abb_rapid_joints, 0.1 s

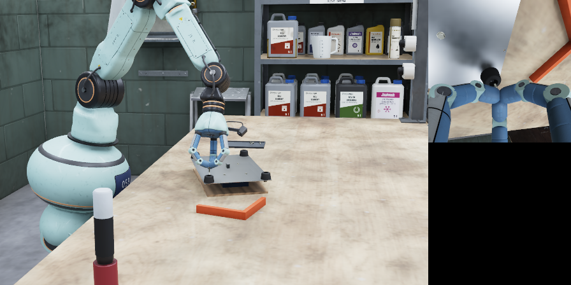R joints 28 20 110 -32 32 89, 383 -321 839, 0 -43 -90, 1 -90 43, 0, tips 0 -8 133, 7 4 132, -7 4 132. Torso joints 155. Base. Camera 685 -1849 1244, -18 96 -21, 98 18 -1
MoveAbsJ [28.4,20.1,109.7,-32.2,32.4,88.9], vmax, fine, tool0;
g_MoveTo 0.0;
Set_thumb [0.0,-7.6,132.5];
Set_index [7.3,3.8,132.0];
Set_middle [-6.9,3.9,131.9];
Set_torso [155.0];
Set_base [0.0,0.0,0.0];

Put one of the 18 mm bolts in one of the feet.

MoveAbsJ [30.4,20.6,107.6,-22.3,33.7,78.3], vmax, fine, tool0;
g_MoveTo 0.5;
Set_thumb [0.0,-6.0,131.3];
Set_index [5.5,3.6,131.4];
Set_middle [-5.1,3.6,131.0];
Set_base [0.0,-0.1,0.0];
